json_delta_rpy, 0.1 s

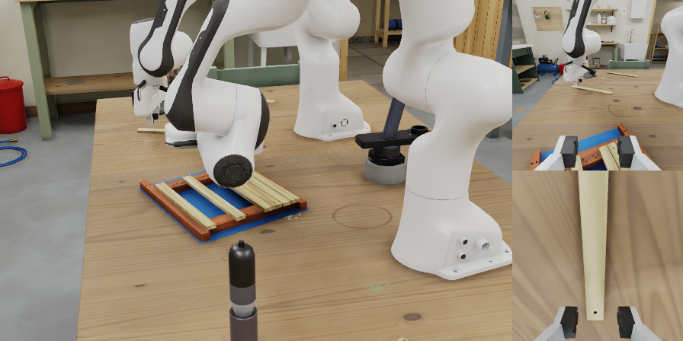R 535 -459 46, 0 0 -100, 36 93 0, 36. L 428 46 194, 0 -100 -1, -100 0 0, 36. Camera 587 1299 625, -18 -90 -40, -98 21 -2

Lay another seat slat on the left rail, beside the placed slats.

{"right": {"position": {"x": 0.5, "y": -0.9, "z": -5.1}}}
